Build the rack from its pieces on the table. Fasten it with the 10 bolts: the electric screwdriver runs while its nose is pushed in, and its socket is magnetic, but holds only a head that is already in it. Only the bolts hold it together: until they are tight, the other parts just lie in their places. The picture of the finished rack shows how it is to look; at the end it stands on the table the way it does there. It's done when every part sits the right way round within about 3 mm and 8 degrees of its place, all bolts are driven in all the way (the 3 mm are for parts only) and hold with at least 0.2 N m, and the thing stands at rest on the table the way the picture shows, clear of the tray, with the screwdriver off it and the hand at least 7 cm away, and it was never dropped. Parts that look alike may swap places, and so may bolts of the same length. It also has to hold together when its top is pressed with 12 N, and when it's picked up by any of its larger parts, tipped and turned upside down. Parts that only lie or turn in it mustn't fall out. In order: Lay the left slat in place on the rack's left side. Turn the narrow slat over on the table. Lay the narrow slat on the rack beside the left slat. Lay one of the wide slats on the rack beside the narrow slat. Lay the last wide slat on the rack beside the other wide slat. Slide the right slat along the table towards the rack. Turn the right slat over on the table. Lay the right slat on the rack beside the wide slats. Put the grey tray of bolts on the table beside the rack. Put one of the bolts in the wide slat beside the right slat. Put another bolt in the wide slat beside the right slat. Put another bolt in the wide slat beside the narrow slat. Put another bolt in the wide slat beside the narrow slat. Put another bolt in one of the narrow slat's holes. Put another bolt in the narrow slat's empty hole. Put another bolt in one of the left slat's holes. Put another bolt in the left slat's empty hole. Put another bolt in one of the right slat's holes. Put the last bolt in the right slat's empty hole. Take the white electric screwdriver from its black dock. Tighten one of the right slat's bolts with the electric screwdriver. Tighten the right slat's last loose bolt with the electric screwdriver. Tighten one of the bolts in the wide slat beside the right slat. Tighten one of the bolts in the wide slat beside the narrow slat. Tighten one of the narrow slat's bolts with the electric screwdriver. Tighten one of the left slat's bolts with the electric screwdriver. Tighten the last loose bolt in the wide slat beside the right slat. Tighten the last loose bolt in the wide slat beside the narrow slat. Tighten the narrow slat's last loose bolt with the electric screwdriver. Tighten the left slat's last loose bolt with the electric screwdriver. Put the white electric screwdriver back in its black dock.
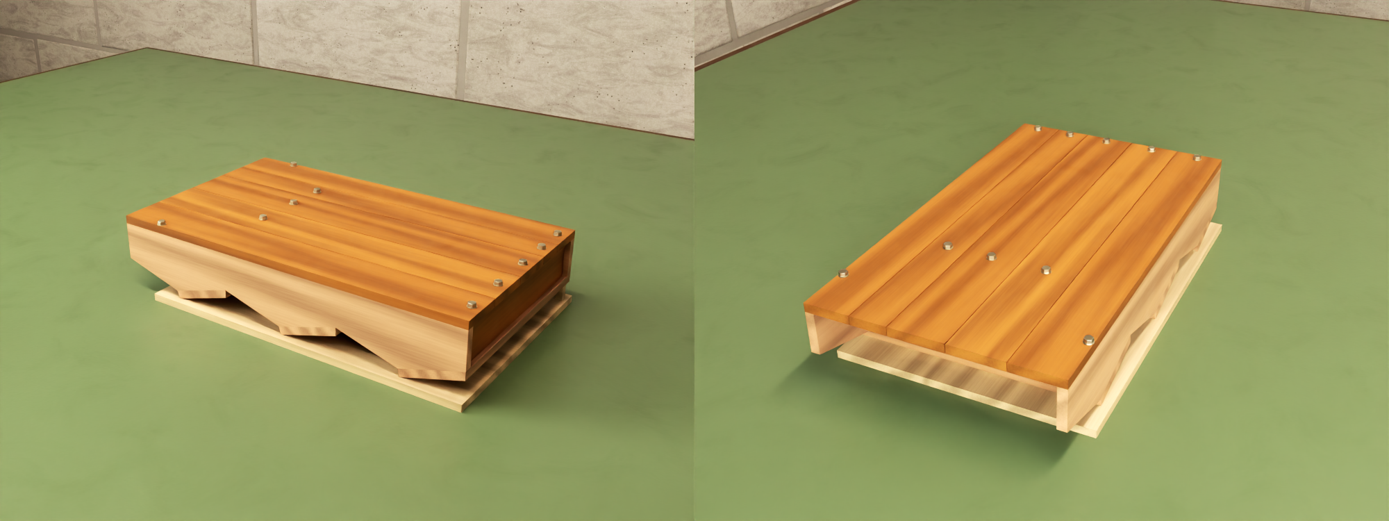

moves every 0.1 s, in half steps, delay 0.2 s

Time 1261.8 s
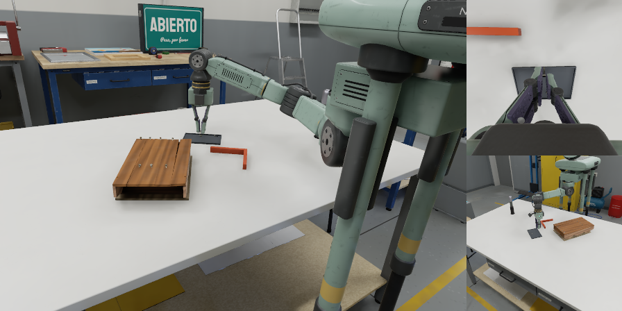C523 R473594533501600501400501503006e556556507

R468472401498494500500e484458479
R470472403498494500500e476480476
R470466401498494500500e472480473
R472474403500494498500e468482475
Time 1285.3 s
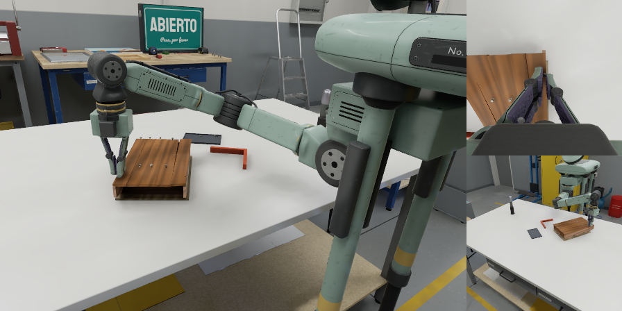C523 R431590435500600501400500495005e503562479

hold
hold
hold
hold
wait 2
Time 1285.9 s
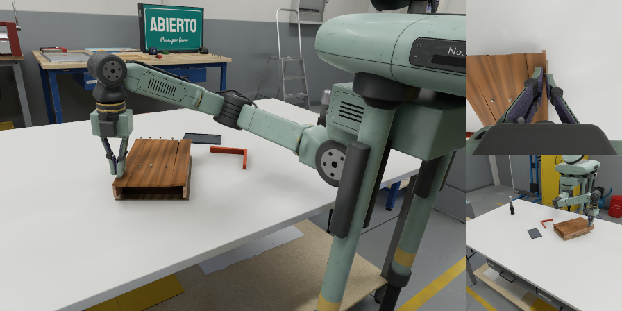C523 R431590435500600501400500495005e503562479

hold
hold
hold
hold
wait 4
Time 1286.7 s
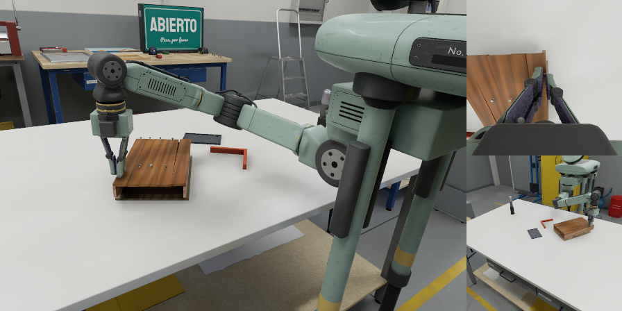C523 R431590435500600501400500495005e503562479

hold
hold
hold
hold
hold
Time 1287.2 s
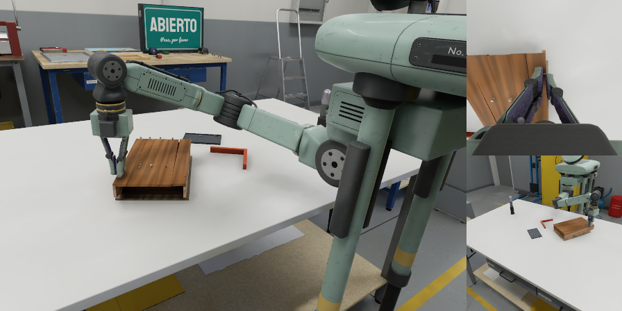C523 R431590435500600501400500495005e503562479

hold
hold
hold
hold
R500500500500500500505
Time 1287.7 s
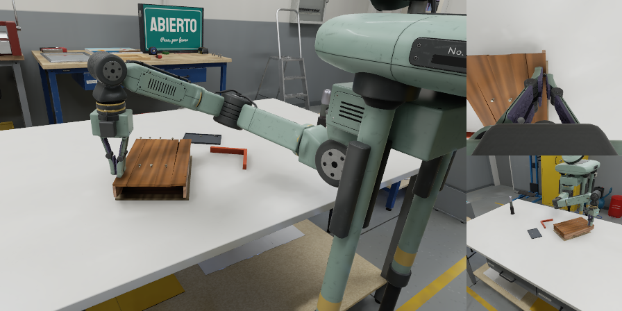C523 R431590435500600501400500495005e503562479

hold
hold
R500500500
R500498500
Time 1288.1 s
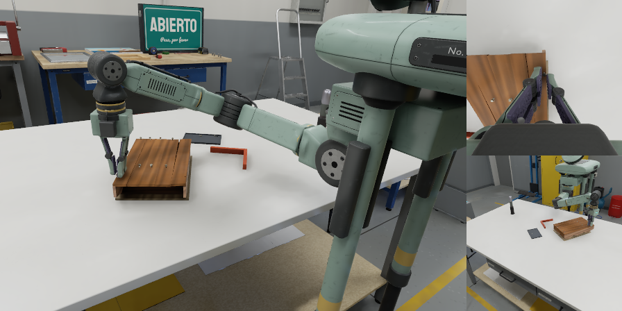C523 R432590435500600501400500495011e503562479

R502486502e504476502
R503472508e511454507
R509464531500498500500e528440519
R519470556500496500500e548438530
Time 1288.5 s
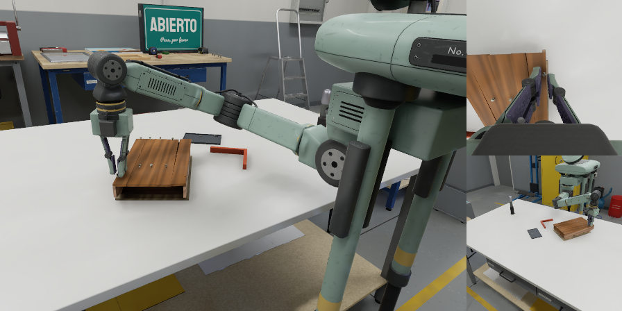C523 R432588435500600501400500495011e504557480

R529484583500494500500e567440542
R534496597e574454547
R535504601498496500500e574466545
R535508601498494500500e571476538
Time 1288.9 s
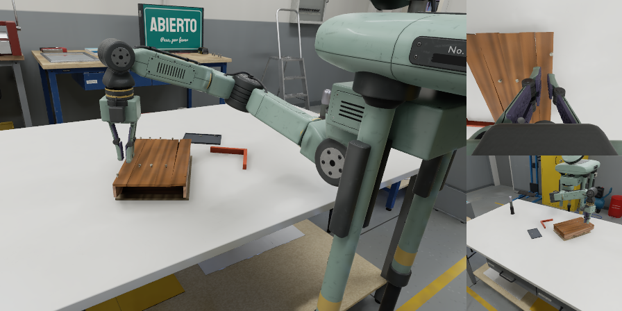C523 R436583449500600501400500492011e516545488

R537504604500494500500
R537504604500494500500e557504533
R537506604500494500500
R537508602500494500500
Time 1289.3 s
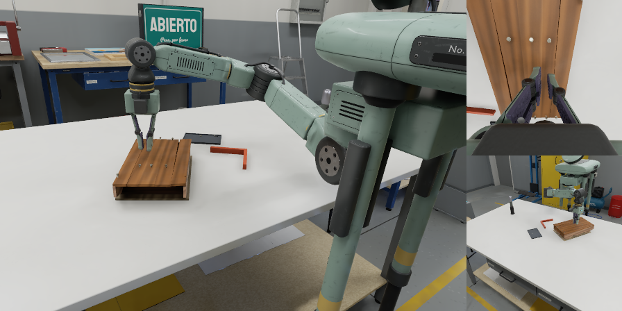C523 R444584470500600501401500488011e530543496

R537508602e548510520
R537508602500496498500
R537506602502494498500
R537506602502494500500e539506513
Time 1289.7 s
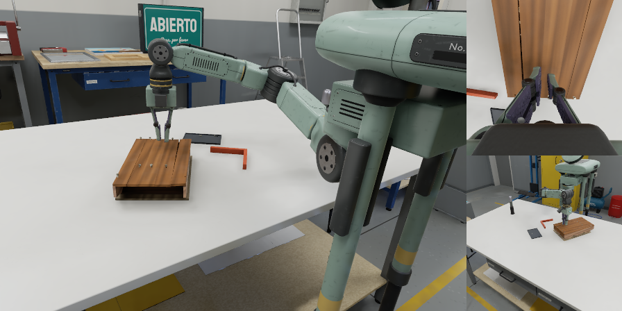C523 R452586492500600500401500485011e540546501

R539506602500494500500
R539506600500494500500
R535506599500494500500e521504508
R535504603502494500500
